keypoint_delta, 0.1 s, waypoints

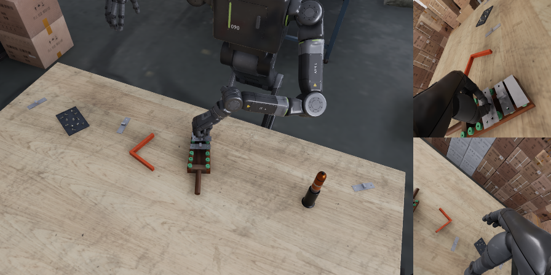R -264 611 1033, 0 100 0, -40 0 -92, 96, tips 15 -12 123, 21 106 124, 4 106 125, -13 107 122, -28 104 102. L -12 1010 839, -4 99 -13, 100 4 5, 0, tips 16 -37 124, 16 -54 126, 7 -44 66, -10 -42 59, -21 -41 54. Base. Camera 1083, 1 77 64, 100 -1 0

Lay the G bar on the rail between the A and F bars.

R501500500500499500500500500 L495511502502500499493500499t501494498i500505498m500500500r500501501l500500501 B500500500
